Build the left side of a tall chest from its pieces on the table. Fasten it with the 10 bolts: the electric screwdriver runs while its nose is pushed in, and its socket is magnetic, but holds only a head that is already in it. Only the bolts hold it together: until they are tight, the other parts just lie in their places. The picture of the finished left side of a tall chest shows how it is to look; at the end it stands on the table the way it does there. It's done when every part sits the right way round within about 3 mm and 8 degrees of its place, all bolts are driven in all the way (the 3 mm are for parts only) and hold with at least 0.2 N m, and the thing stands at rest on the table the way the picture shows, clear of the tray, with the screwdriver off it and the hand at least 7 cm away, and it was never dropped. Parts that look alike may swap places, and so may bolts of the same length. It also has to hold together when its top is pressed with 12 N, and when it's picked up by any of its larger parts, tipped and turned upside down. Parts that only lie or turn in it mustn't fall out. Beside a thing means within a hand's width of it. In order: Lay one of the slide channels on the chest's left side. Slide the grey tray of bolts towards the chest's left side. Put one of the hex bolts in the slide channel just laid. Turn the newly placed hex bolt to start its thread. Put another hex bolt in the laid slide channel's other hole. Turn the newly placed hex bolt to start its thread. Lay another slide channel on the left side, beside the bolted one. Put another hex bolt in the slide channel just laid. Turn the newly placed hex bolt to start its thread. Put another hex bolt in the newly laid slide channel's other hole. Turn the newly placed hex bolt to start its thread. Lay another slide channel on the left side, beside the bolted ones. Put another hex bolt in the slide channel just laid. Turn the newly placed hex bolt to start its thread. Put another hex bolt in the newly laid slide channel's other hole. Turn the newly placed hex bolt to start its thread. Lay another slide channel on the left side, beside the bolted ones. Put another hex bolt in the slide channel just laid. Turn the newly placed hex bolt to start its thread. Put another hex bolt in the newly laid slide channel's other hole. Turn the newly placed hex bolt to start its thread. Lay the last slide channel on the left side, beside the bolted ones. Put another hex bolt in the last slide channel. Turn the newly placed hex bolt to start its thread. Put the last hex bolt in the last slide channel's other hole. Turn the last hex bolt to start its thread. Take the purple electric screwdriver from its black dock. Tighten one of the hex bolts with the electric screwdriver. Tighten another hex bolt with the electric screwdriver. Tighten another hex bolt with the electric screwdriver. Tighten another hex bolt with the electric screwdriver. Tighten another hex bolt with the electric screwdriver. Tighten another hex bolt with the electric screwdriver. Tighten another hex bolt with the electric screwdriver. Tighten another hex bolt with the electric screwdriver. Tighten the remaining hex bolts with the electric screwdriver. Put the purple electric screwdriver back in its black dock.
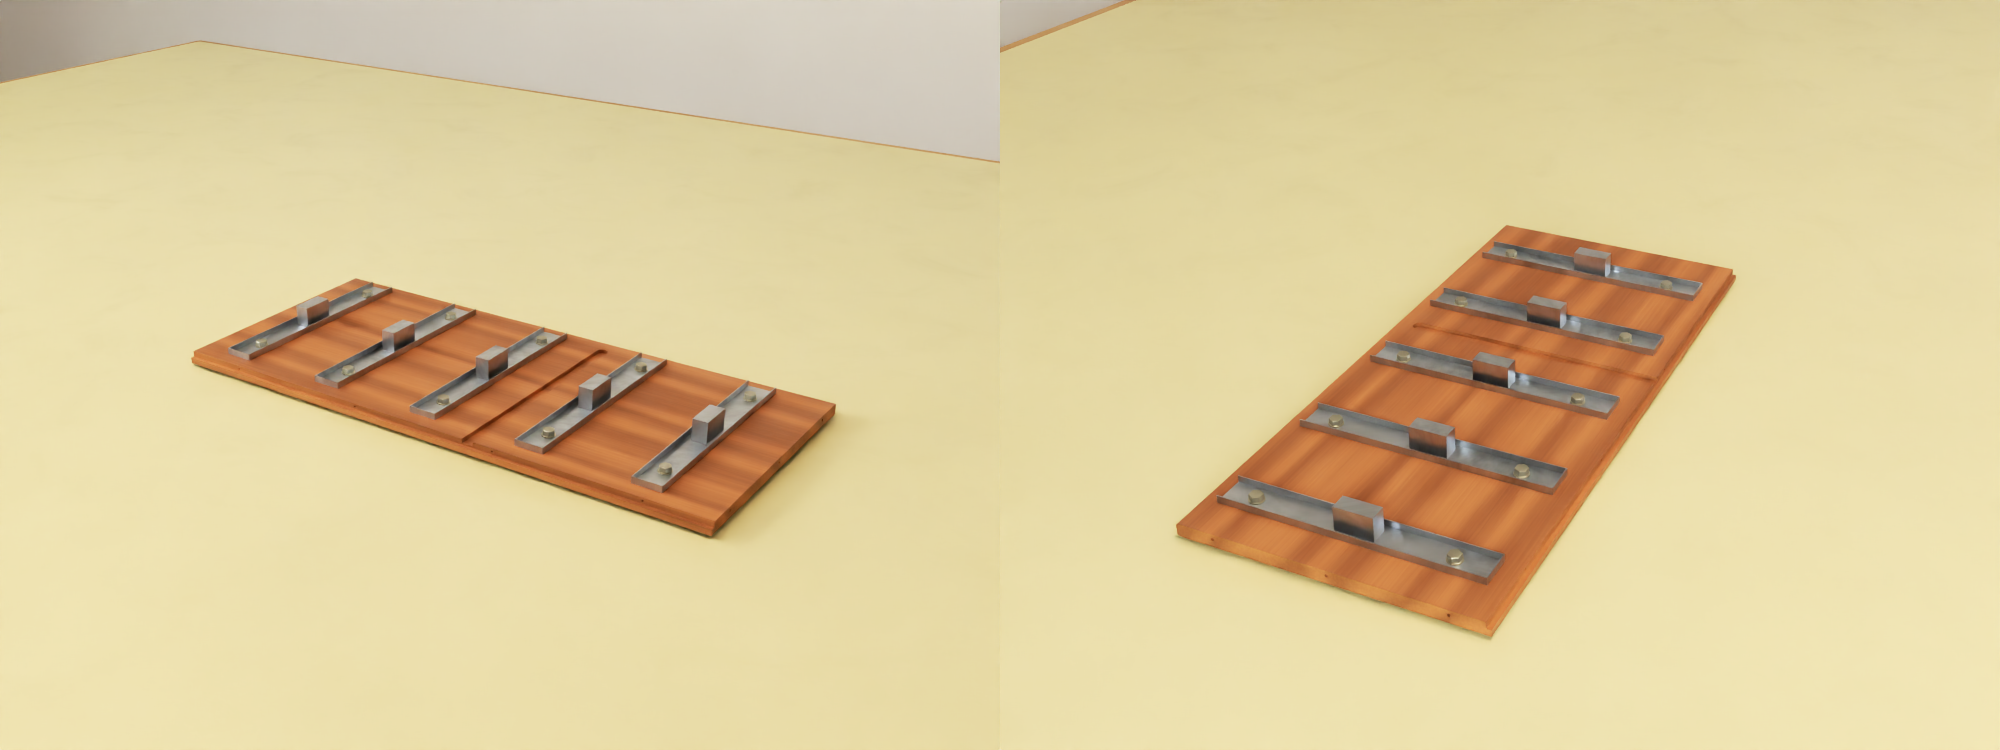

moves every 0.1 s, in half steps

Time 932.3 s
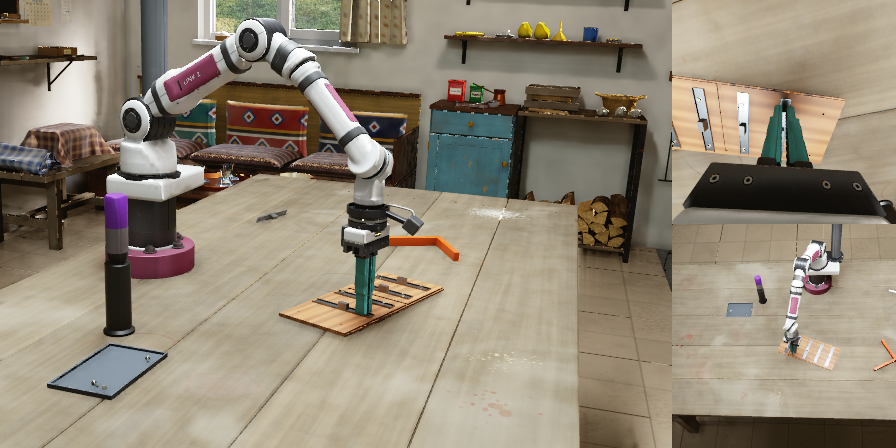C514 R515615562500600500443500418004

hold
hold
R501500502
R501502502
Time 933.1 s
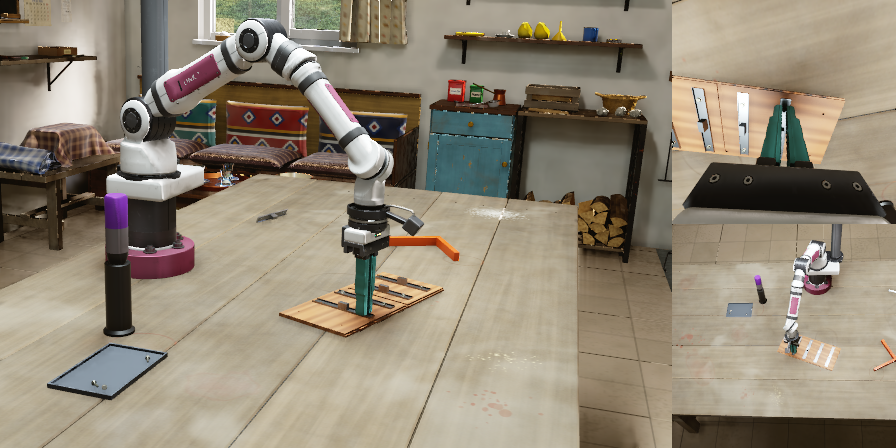C514 R515616562500600500443500418013

hold
hold
hold
R498494496500498500500
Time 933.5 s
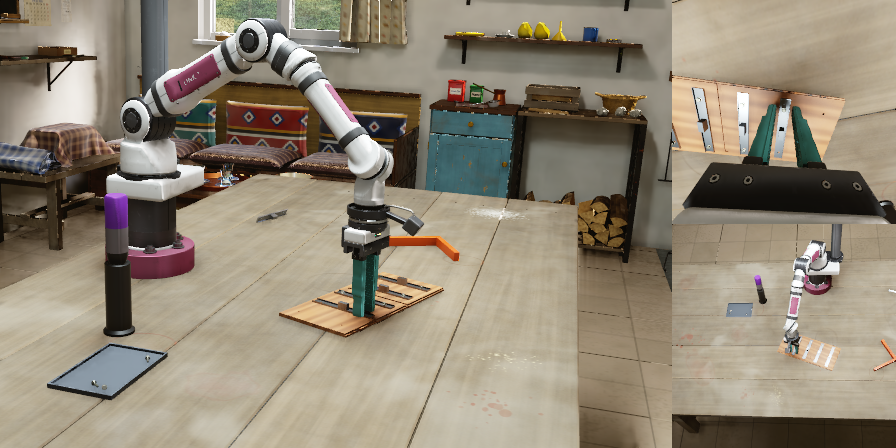C514 R515616562500600500443500418022

R489478488500492500500
R478466475499482498500
R459468454499466498500
R443478437499452498500
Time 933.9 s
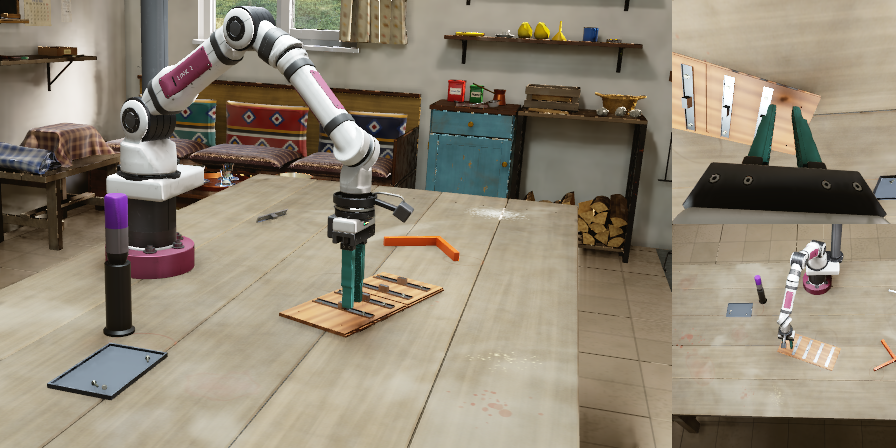C514 R508609554502600500460500408022

R435484430499442498500
R433486429499434498500
R431488430497428499500
R433490433495426498500
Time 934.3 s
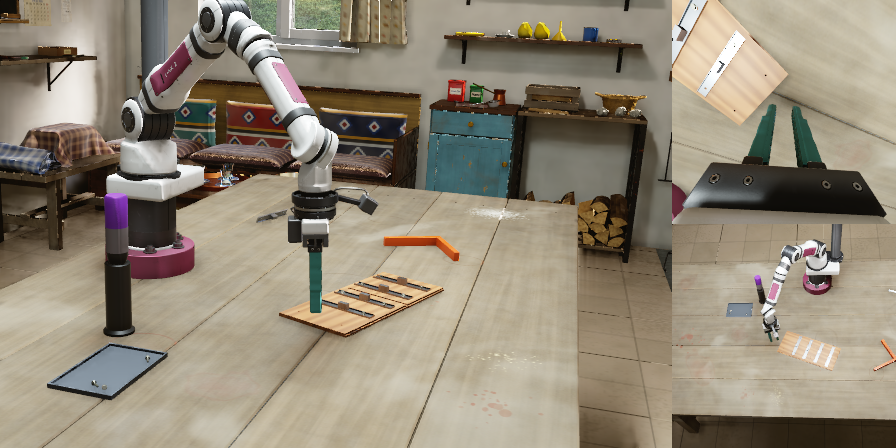C514 R495607540504600500503500400022

R433490438495426498500
R432494440495426498500
R434498444495424498500
R434498446493424499500
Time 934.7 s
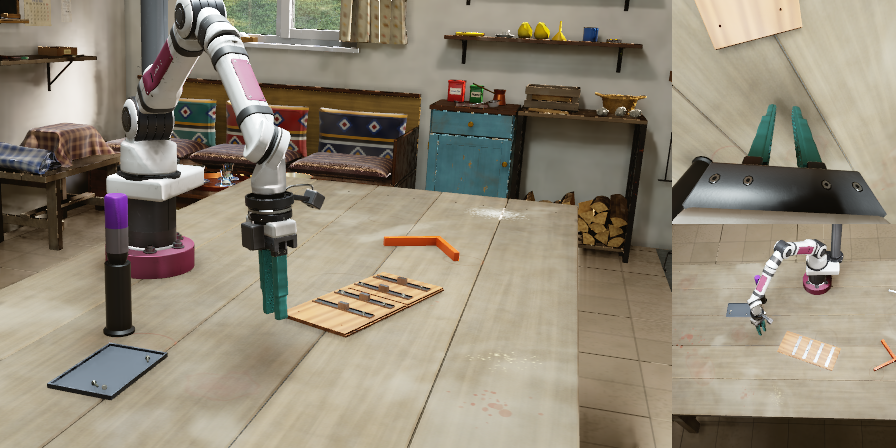C514 R478605525508600499563495422022

R434500448491424500500
R433502451491424500500
R431504452491424500500
R430504450489422501500
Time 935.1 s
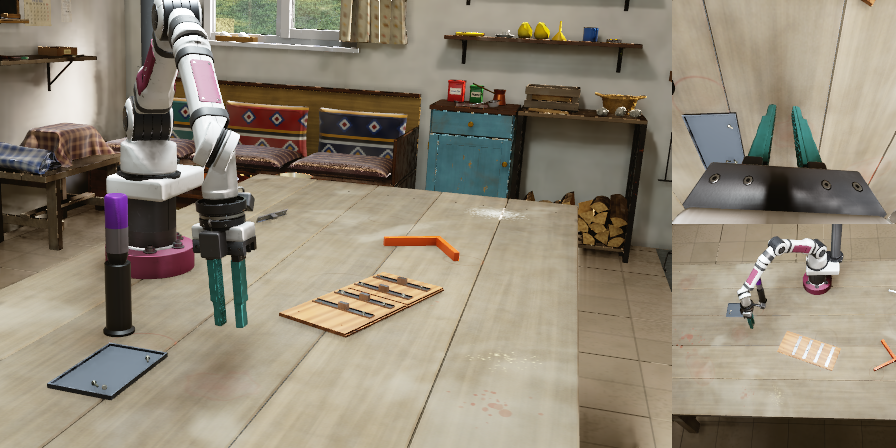C514 R463605514510599498595490470022

R428504451489422501500
R426506450489424501500
R423508449488426504500
R420512449487426505500
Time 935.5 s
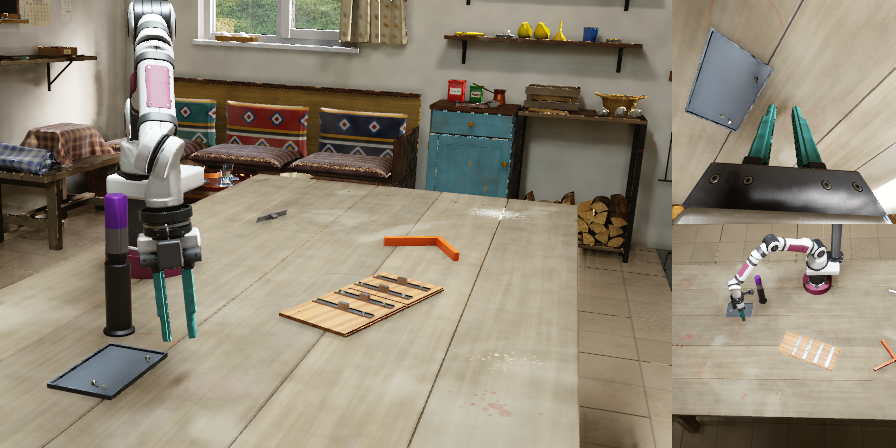C514 R446607503511599496596490527022

R416514449487428505500
R412516450488432504500
R417518452489442505500
R429520457489454505500
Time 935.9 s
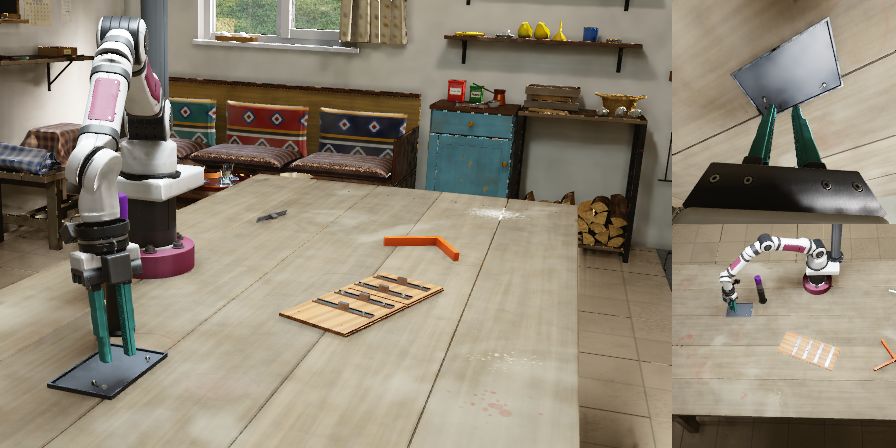C514 R428610493512599493572496569022

R449524470493466504500
R469526482495478503500
R485516492
hold
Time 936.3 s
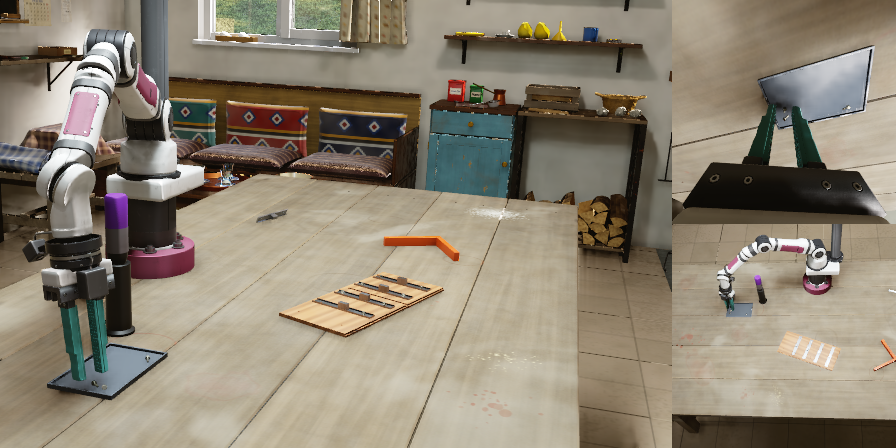C514 R422614490511599492562499578022

hold
hold
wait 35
R500500500500500500487
R500502500
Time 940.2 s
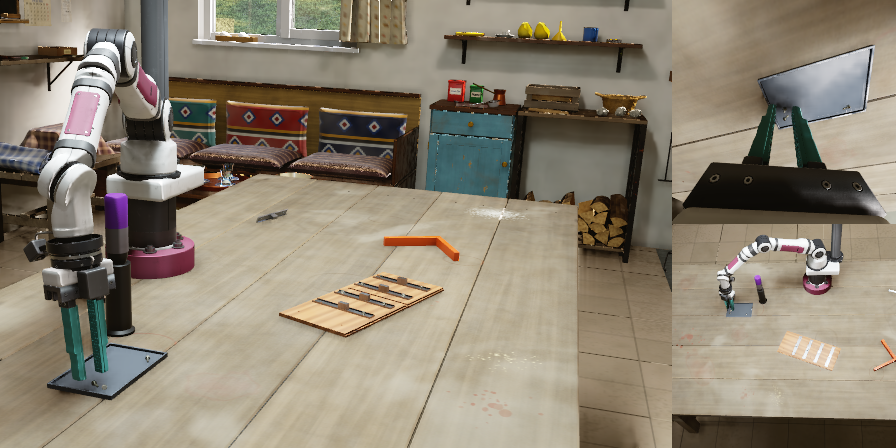C514 R423614489511599492563500578022

R503506501
R501506502
R501506502
R501506502
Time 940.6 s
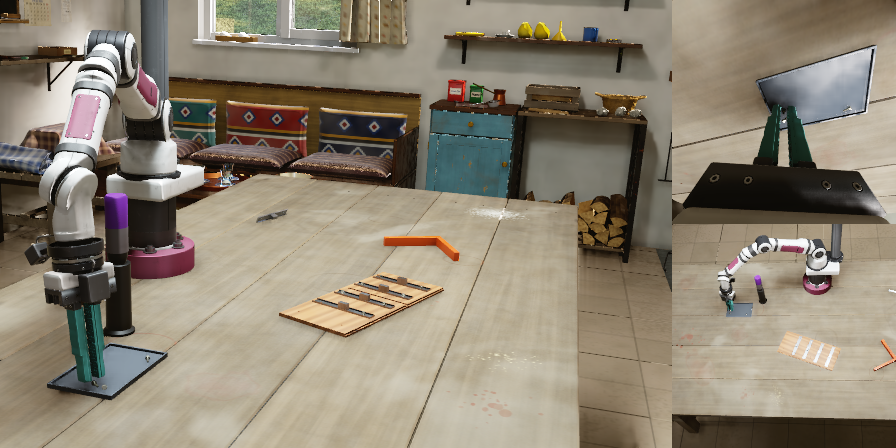C514 R423616490511599492563500578009

R501508502
R500508500
R500506500
R500506500
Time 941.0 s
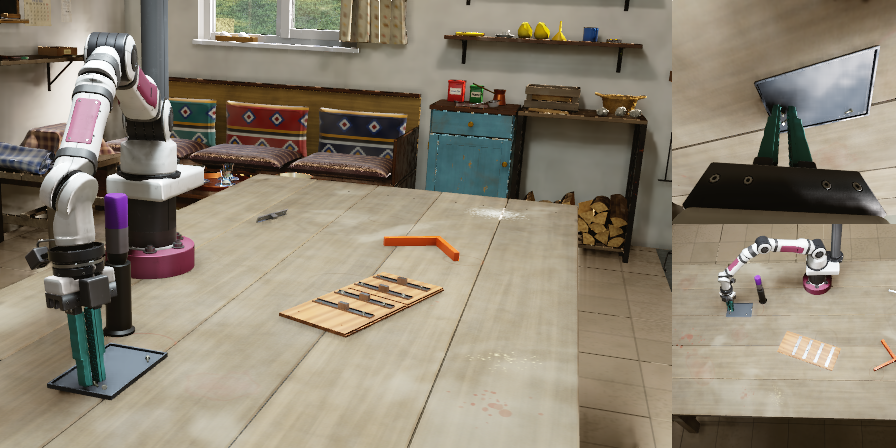C514 R423617490511599492563499578009

R500506500
R500504500
R500500500
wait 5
R500500500500500500491
hold
hold
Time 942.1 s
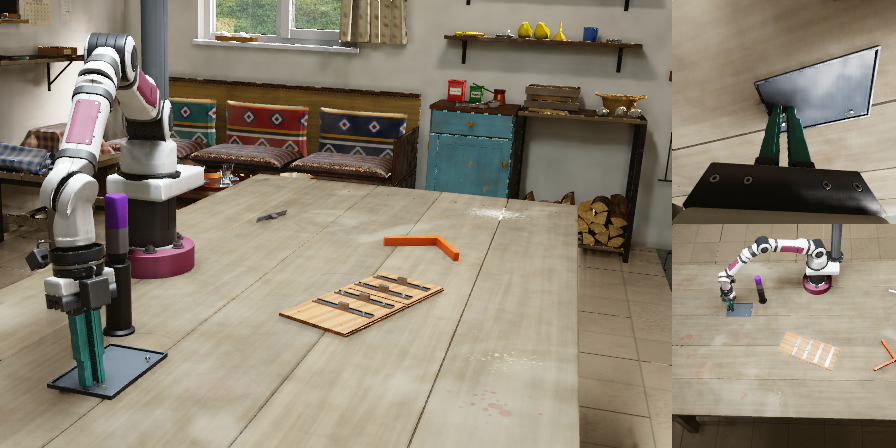C514 R423618490511599492563500578006

hold
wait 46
R500496500499504498500
R502486499501514493500
R503480501504528487500
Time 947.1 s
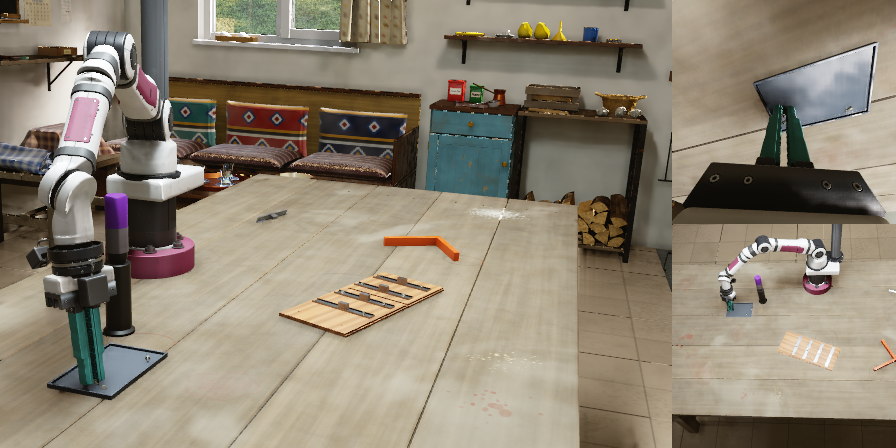C514 R423616490513599491566498575006

R501484502508548476500
R501490502514564466500
R501492502519570461500
R501494502523572461500
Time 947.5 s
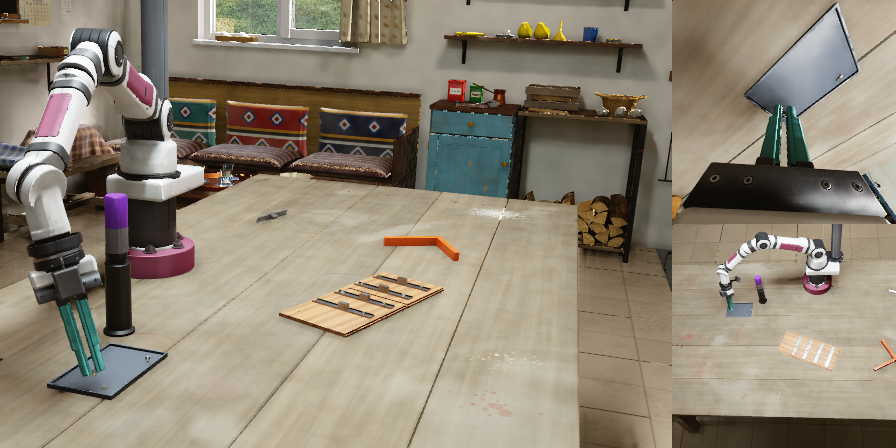C514 R423613490531595491589474538006

R504494503528572461500
R504494503531570460500
R504496504536566460500
R504498504540564460500
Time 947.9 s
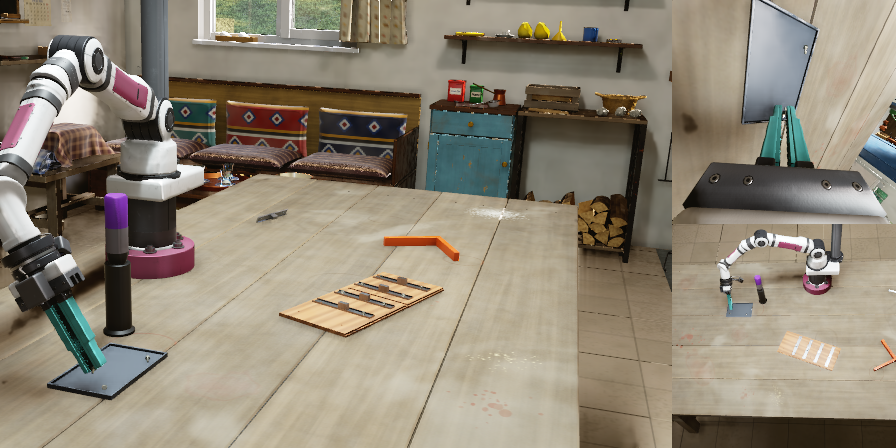C514 R424613491553584489582446480006

R504498504545562460500
R504498504548558458500
R504498504553554458500
R504498504556552460500
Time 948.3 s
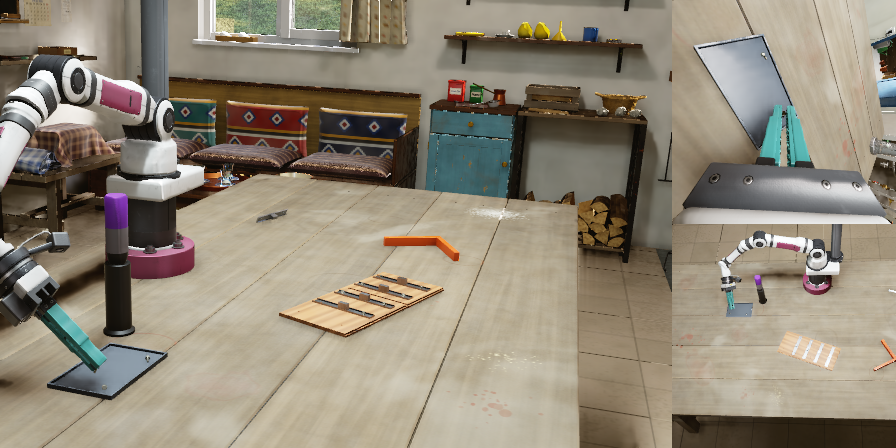C514 R425612492572568489543444429006

R505500506559548461500
R505500506559544461500
R506500504555538463500
R504502503551530468500
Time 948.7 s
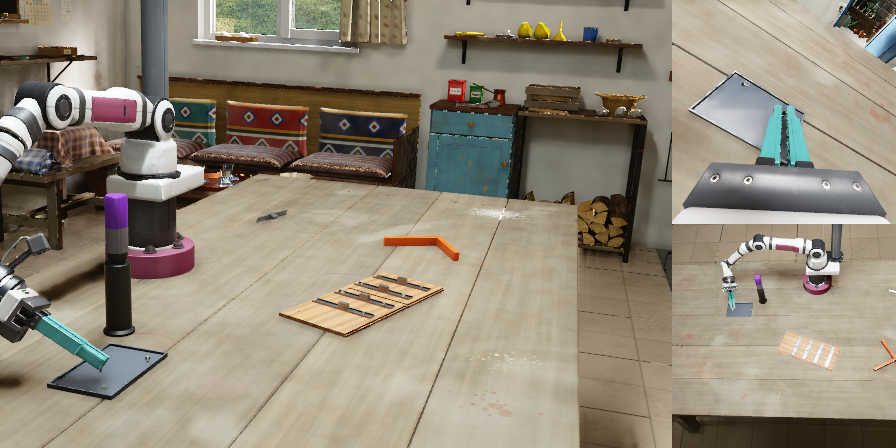C514 R426612494586550489502476403006

R501506502541522475500
R501506502529514483500
hold
R500502500504502498500
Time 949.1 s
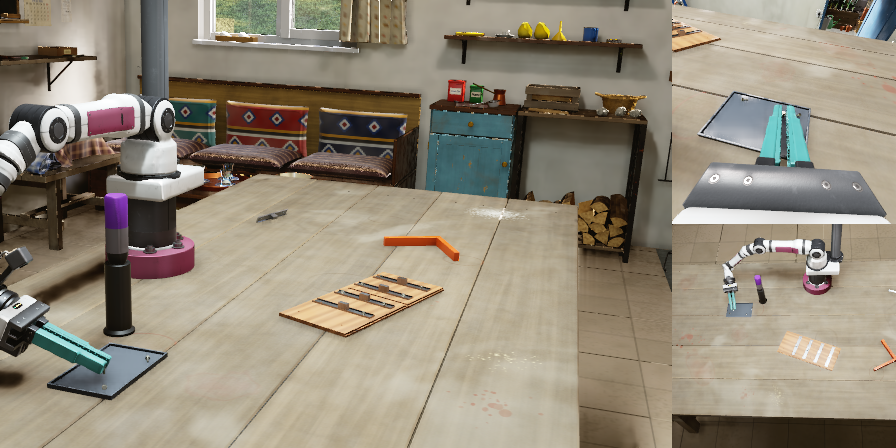C514 R427613494591540489489499401006

hold
hold
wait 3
R500502500
R500506500
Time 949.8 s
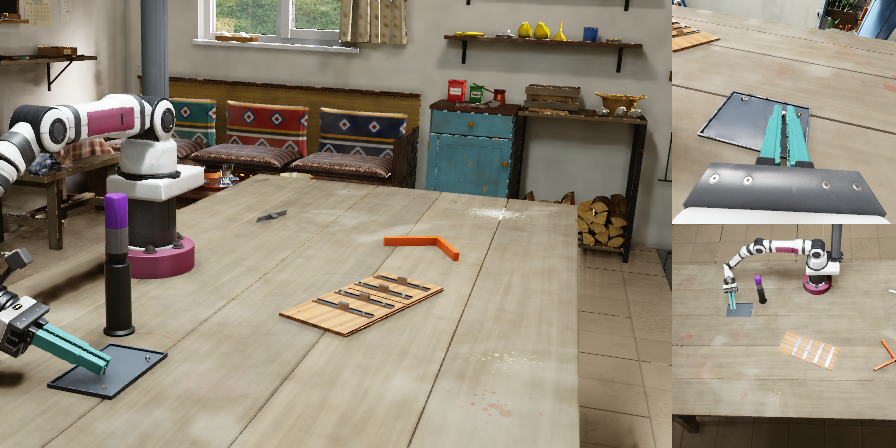C514 R426613494591540489488500401006

R500506500
R500504500
R500504500
R500504500
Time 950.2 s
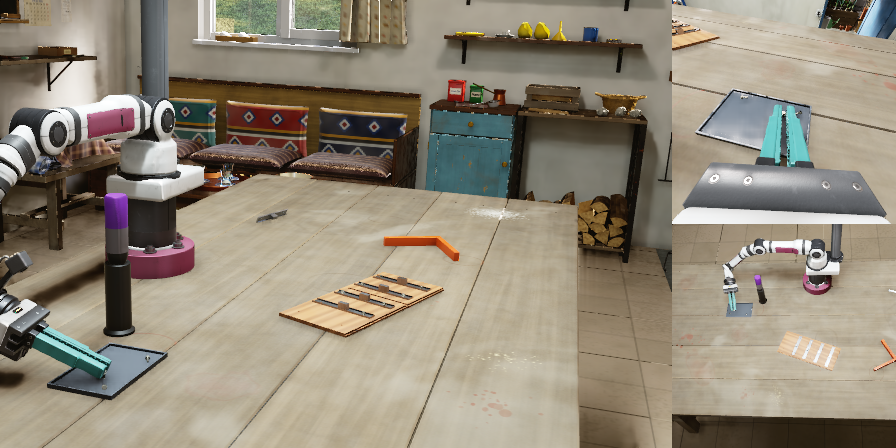C514 R427614494591540489488500401006

R500504500
R502506499
R502506499
R500500500
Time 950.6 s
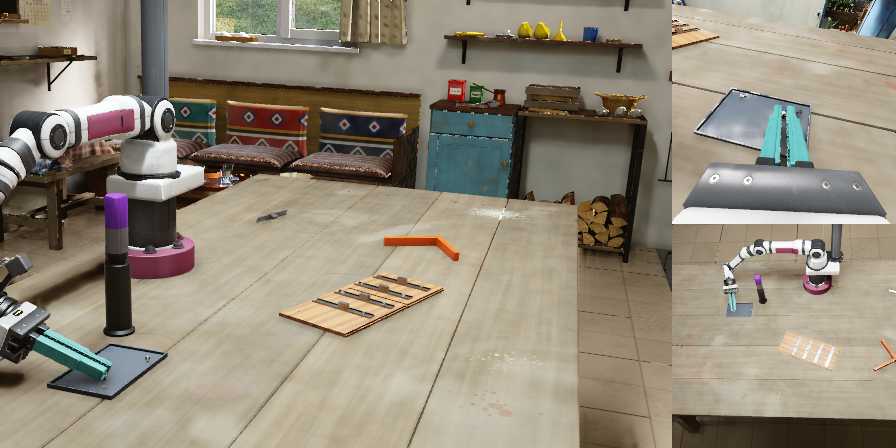C514 R427615494591540489488500401006

hold
hold
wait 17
R500500500500500500520
hold
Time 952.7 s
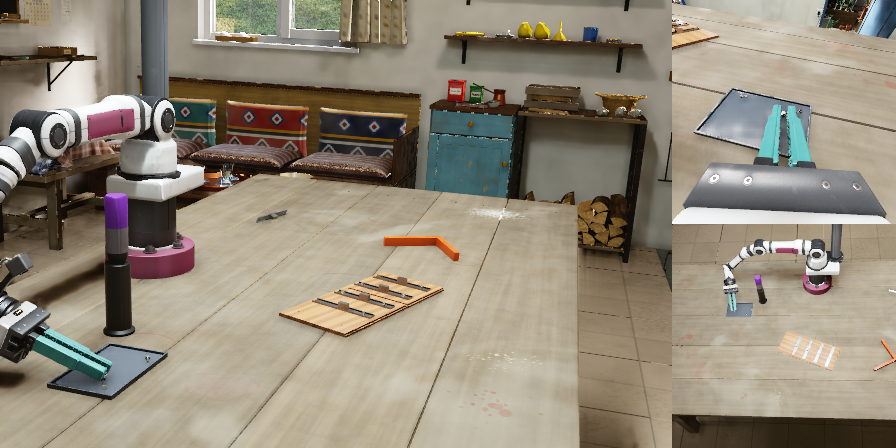C514 R427615494591540489488500401016

hold
hold
R500500500499498503500
R500498500489494514500
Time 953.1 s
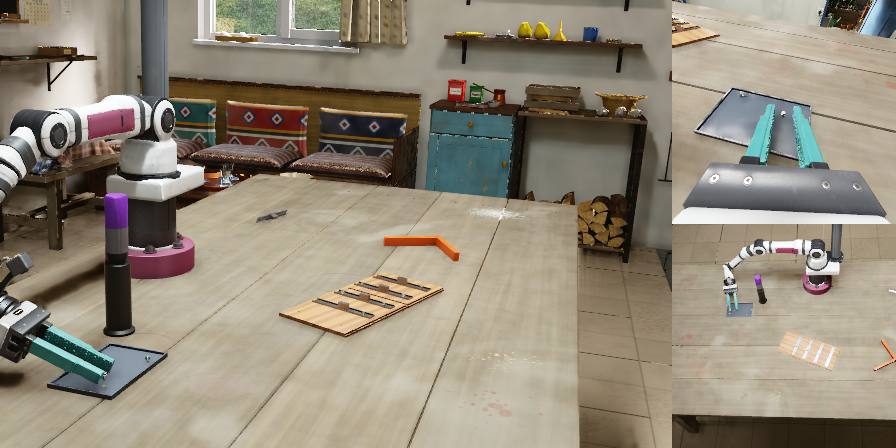C514 R427615494590542490490498401026

R500496500480488531500
R500498500473480548500
R500498500467470559500
R498498501467462564500
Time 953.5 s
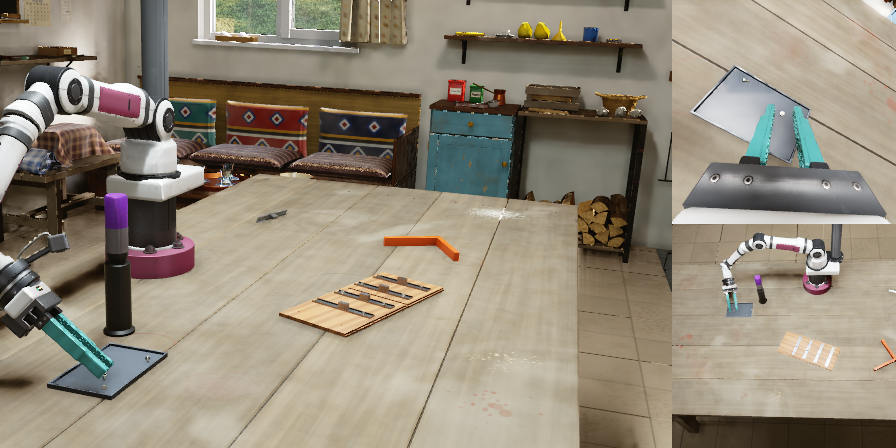C514 R426615494571570491512476404026

R498498501471456566500
R498498501476450568500
R498498501481448568500
R498498501489450562500
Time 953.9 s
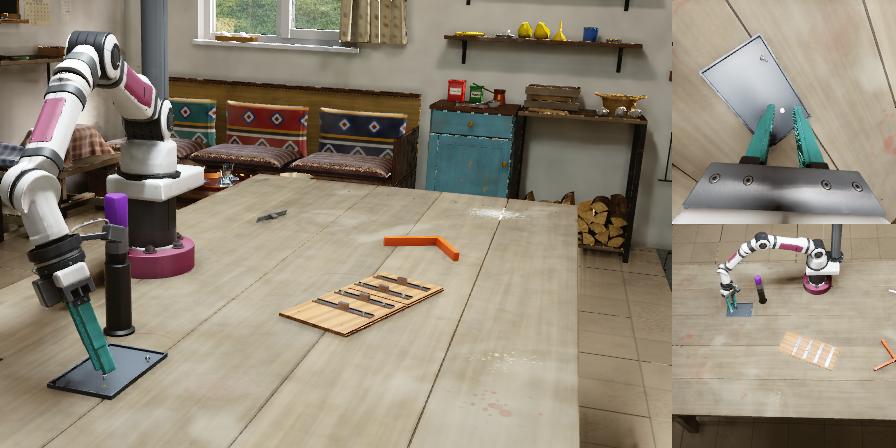C514 R426614494531595496558478422026

R497498499495454556500
R497500499498462546500
R497502499501472533500
R498502501501484520500
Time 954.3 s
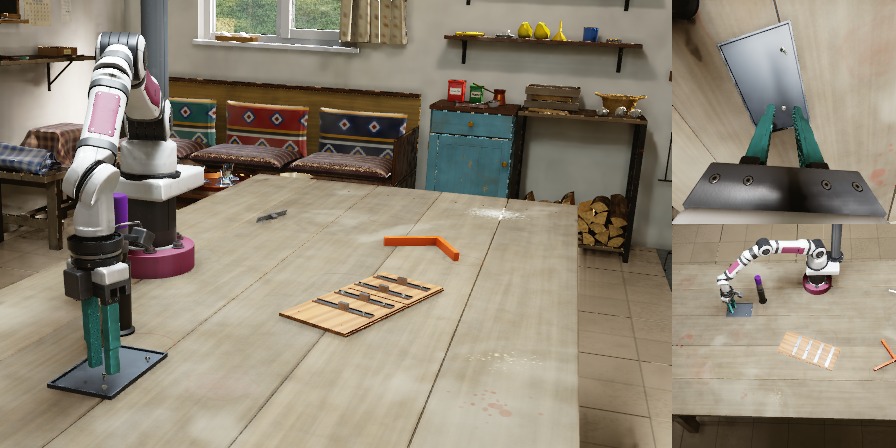C514 R425614494502600499580498440026

hold
hold
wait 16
R500502500500500500488
R500504500
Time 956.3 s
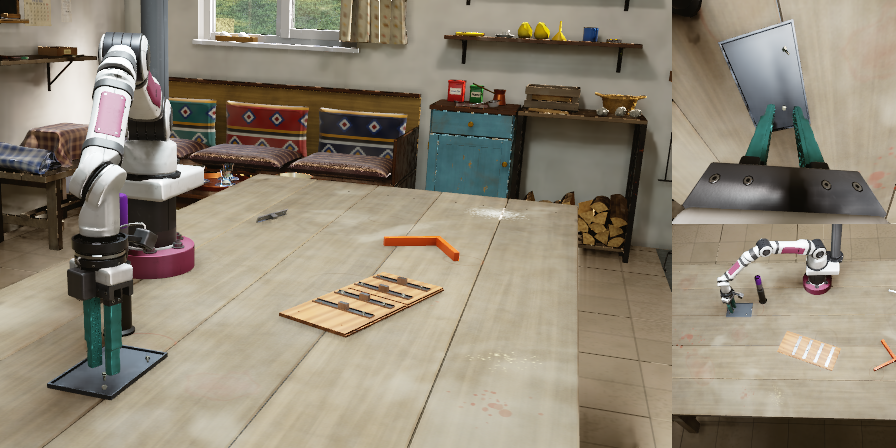C514 R425614494500600499580499441026

R500506500
R500508500
R500506500
hold
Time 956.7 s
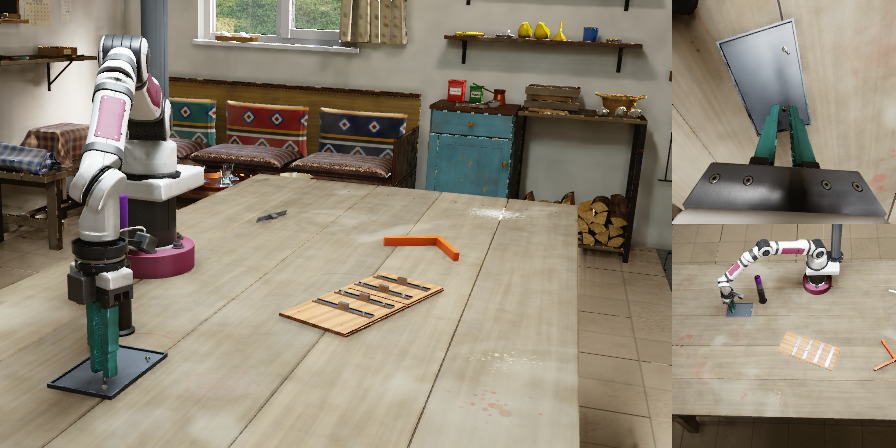C514 R425615494500600499580499441014

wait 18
R500500500500500500486
hold
hold
hold
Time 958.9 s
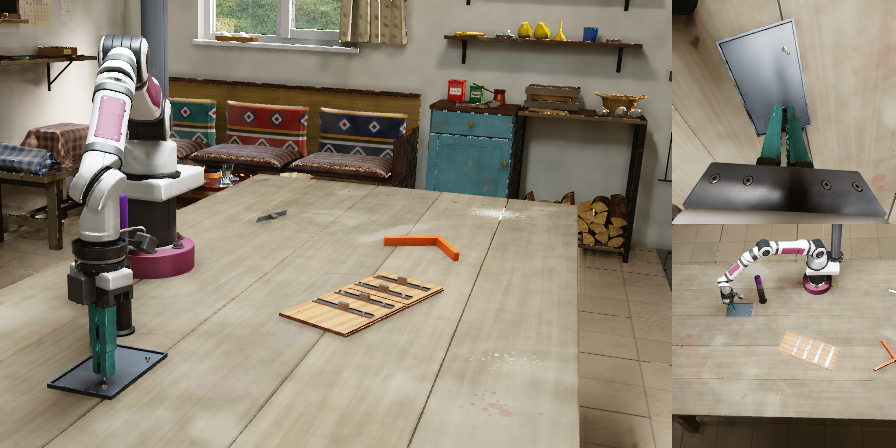C514 R425616494500600499580499441005

hold
hold
hold
hold
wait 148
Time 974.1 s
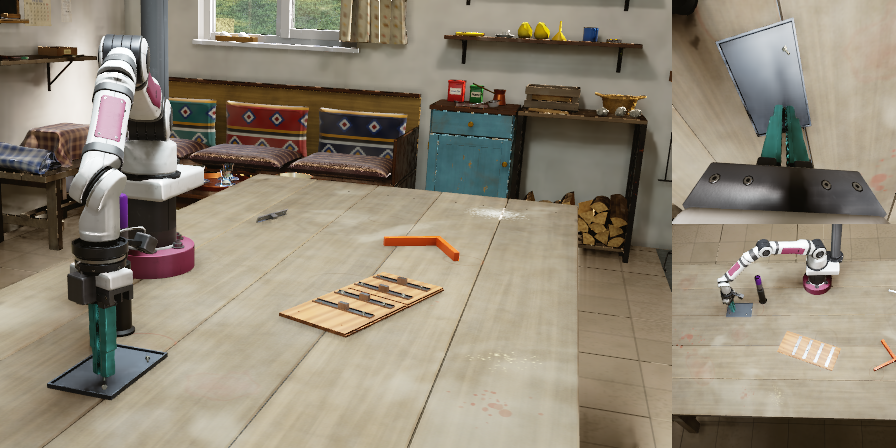C514 R425616494500600499580499441004

R501496502500498500500
R509480509500490500500
R522466520500478500500
R541468537503456501500
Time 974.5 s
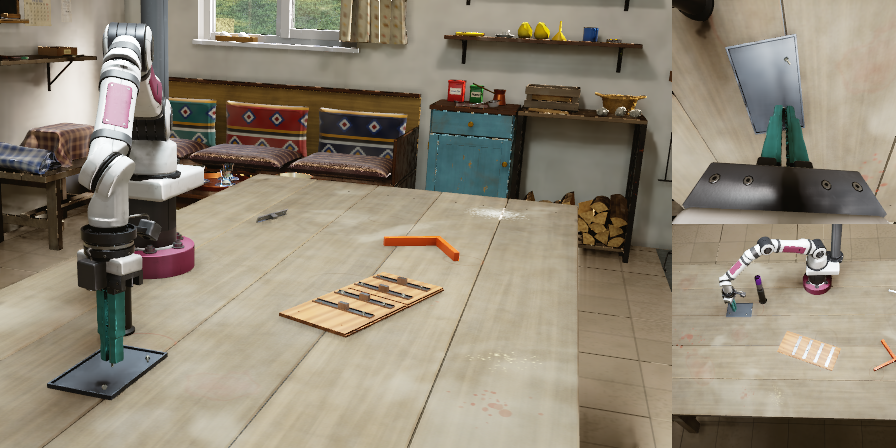C514 R429611497500600498587499452004

R558478552503434501500
R565484557502420499500
R566488559502412499500
R562492556503410501500
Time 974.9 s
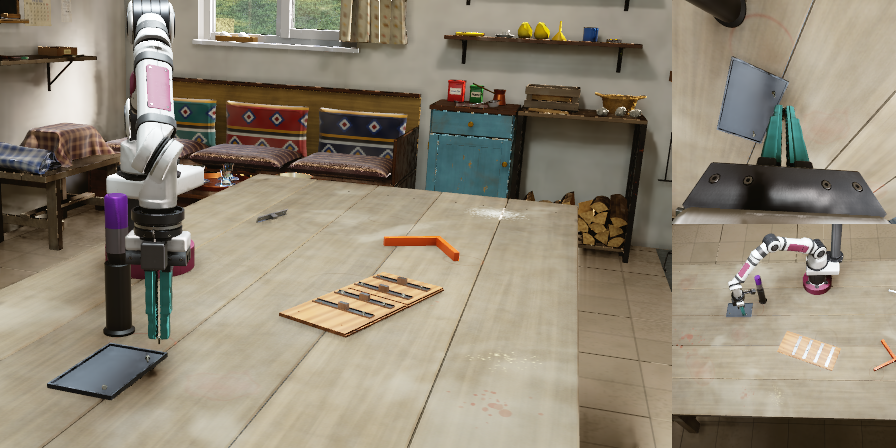C514 R443607509500600499599500511004

R558492553503410501500
R555492551502410499500
R552492550502410499500
R549492549502412499500
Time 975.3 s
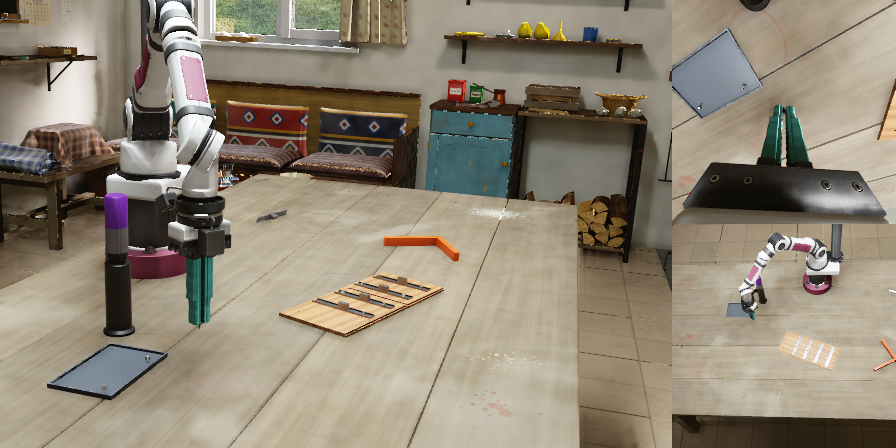C514 R455606520500600499570500571004

R546492546502412499500
R545494544502410499500
R542496544502410499500
R542496544502412499500
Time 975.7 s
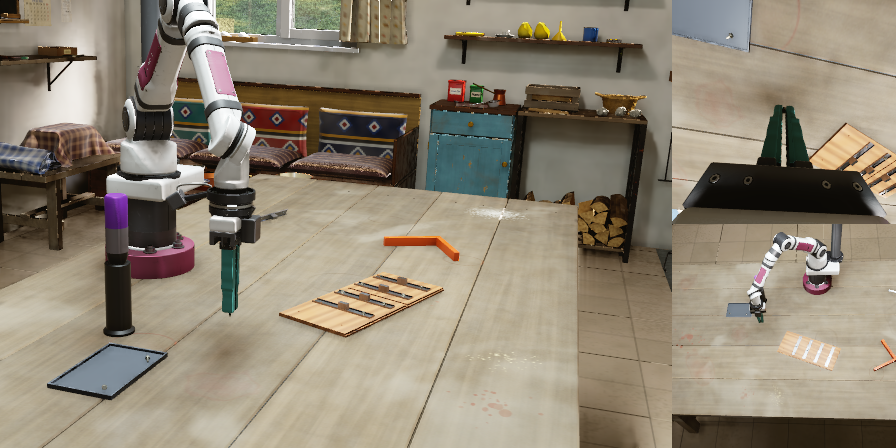C514 R465604530500600500510500600004

R541496546500412500500
R540496545500412500500
R540498545502412499500
R540498549503412501500
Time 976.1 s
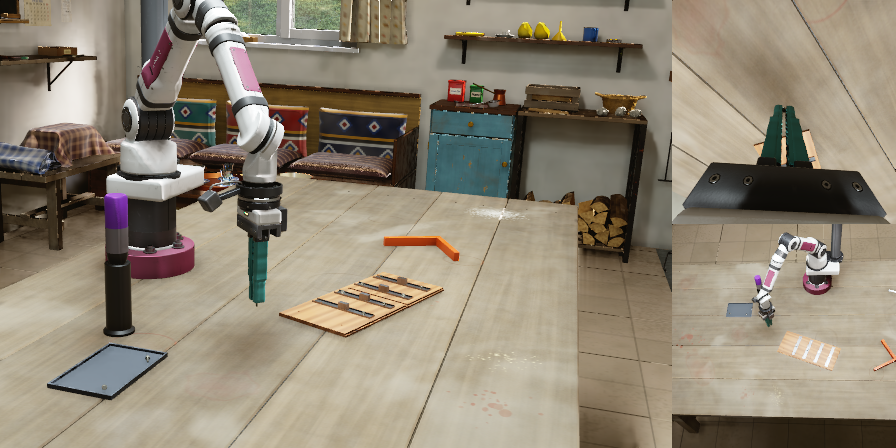C514 R474604540500600500446500584004

R541498551502412499500
R541500553502412499500
R539504554502412499500
R538506557502410499500
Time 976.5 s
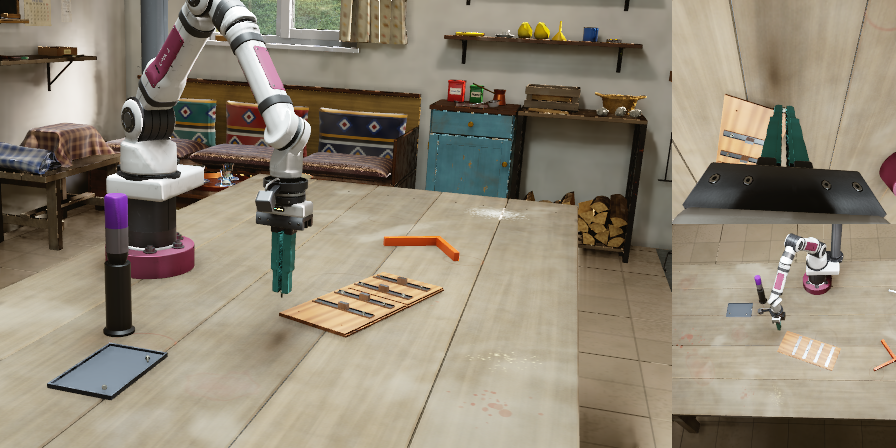C514 R482604552499600500405499531004

R539506563502412499500
R538506570502412499500
R536510576502414499500
R534516577502422499500
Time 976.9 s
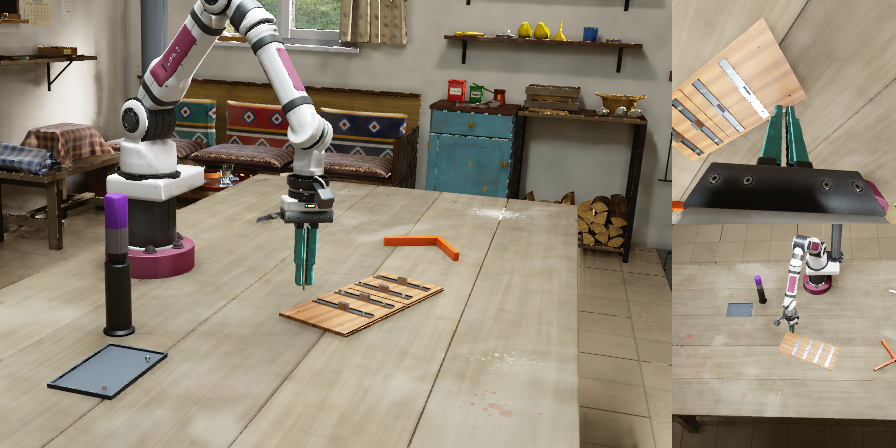C514 R490606568499600499406499466004

R531520570502432499500
R521526550504448498500
R514528531504466498500
R505518515502484499500
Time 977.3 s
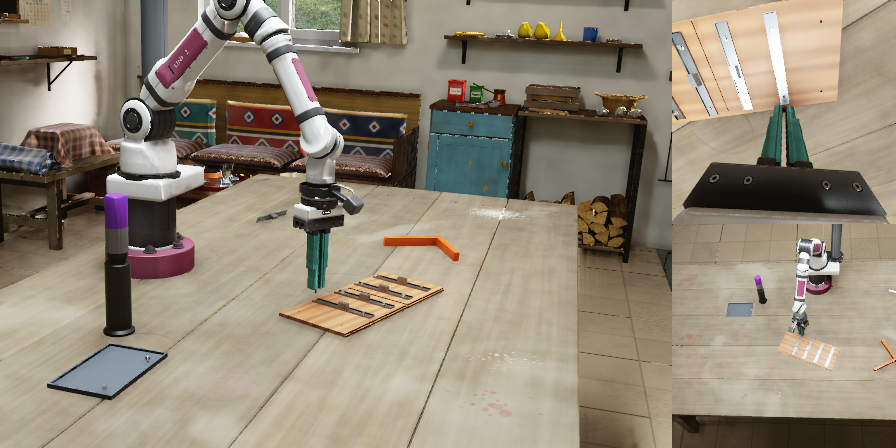C514 R494611578499600500423499436004

hold
hold
R500500500500500500500
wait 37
R501500497
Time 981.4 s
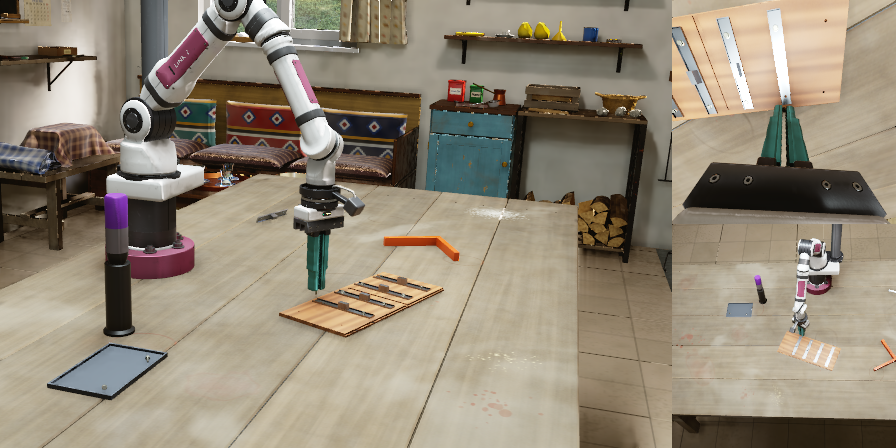C514 R494612578500600500424500435004

R505502493
R508504489
R509506487
R507510487
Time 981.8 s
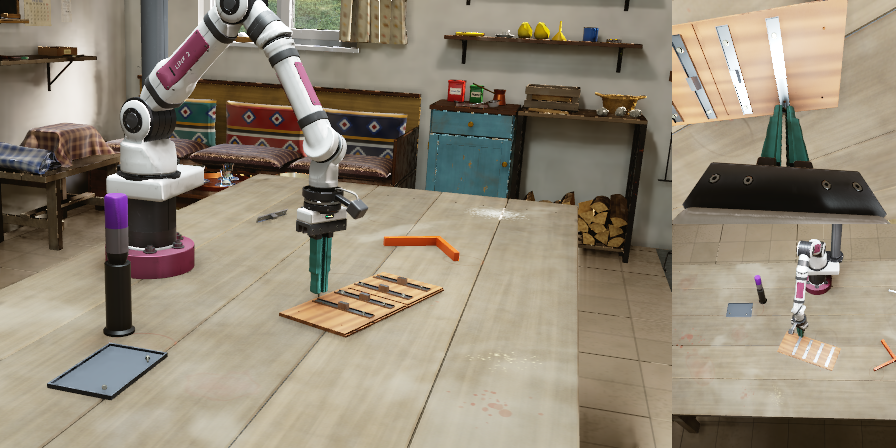C514 R496613576499600500424500435004

R506508490
R504504496
R502502499
R500502500
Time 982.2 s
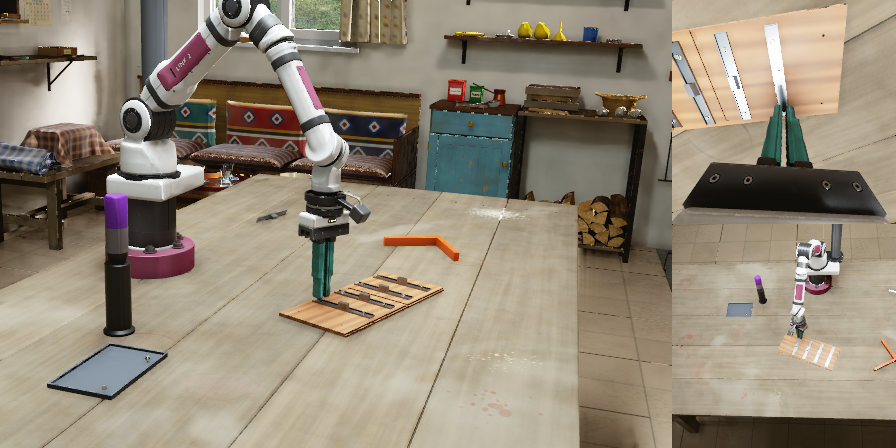C514 R497614575500600500424500435004

hold
hold
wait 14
R501502502
R499504503
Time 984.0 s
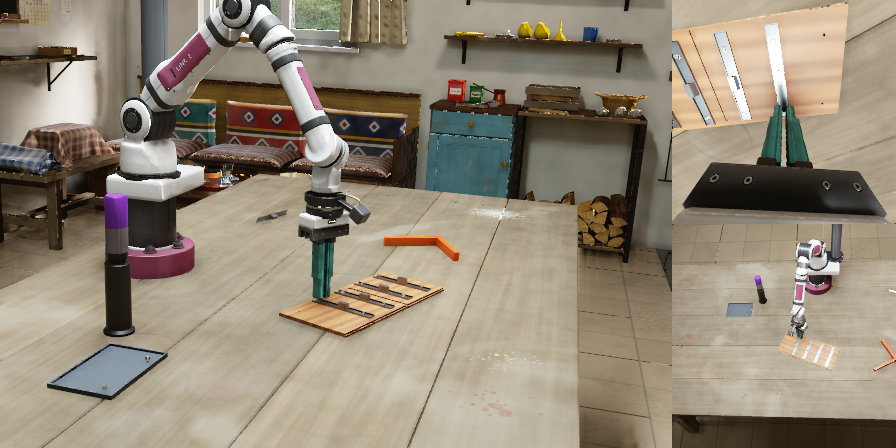C514 R497614575500600500424500435004

R498504501
R500504500
R500504500
R500504500
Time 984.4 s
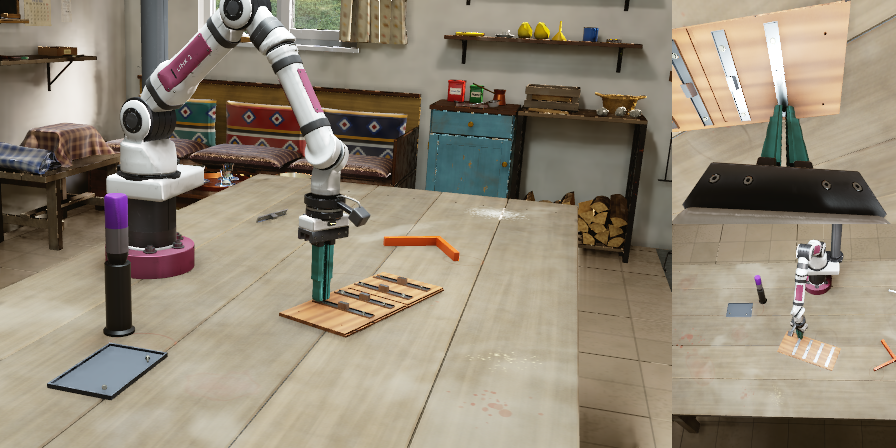C514 R497615575500600500424500435004

R499504498
R500500500
hold
hold
hold
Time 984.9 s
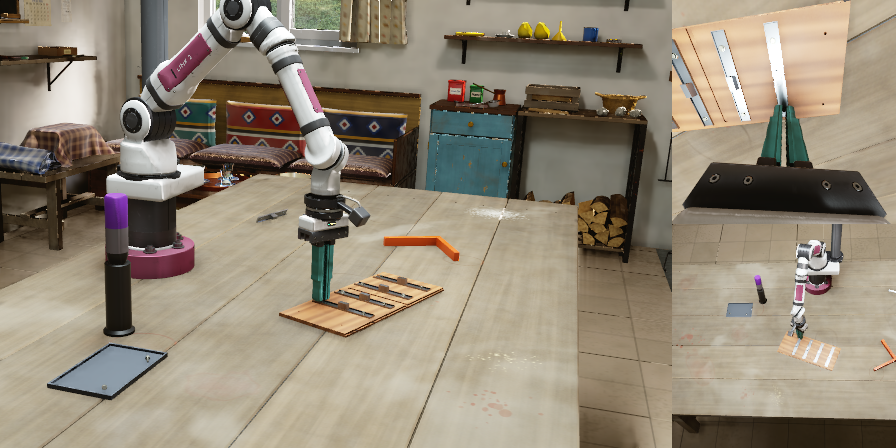C514 R497615575500600500424500435004

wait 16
R500502500
R501504502
R502504504
hold
